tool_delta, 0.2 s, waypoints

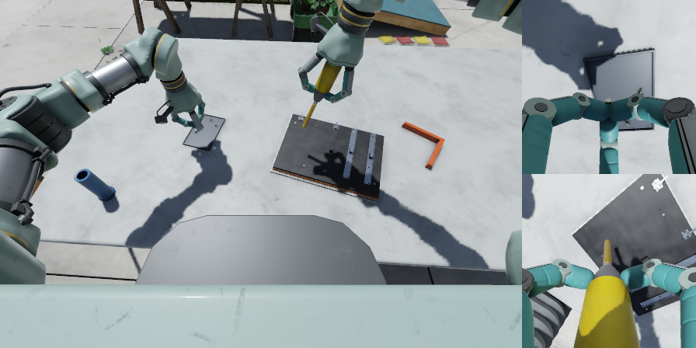R 145 371 454, -18 98 -6, 98 18 4, 28, tips 0 -24 131, 19 10 132, -19 10 132. L -197 520 489, 10 99 3, -99 11 -6, 0, tips 0 8 133, 7 -4 133, -7 -4 133. Base. Head 0 59. Camera 1359, 0 86 52, 100 0 0

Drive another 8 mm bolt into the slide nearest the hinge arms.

R481429489509497520485t501521484i475482477m522487482 L512480496514494563500t500497498i495503497m506503496 B500500500 E500500
